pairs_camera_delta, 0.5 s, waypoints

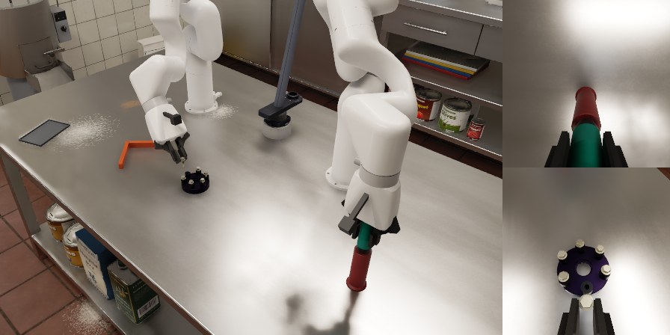R -219 -40 1396, 43 90 -4, -79 36 -49, 13. L 245 137 986, -1 81 59, -73 -41 54, 32. Camera 861, 0 -81 -59

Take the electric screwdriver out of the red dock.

R: position x=+6 y=+6 z=-6 grip=-13 | L: position x=+1 y=+1 z=+0 rotation rx=-0.4 ry=+0.1 rz=-0.2 grip=-32
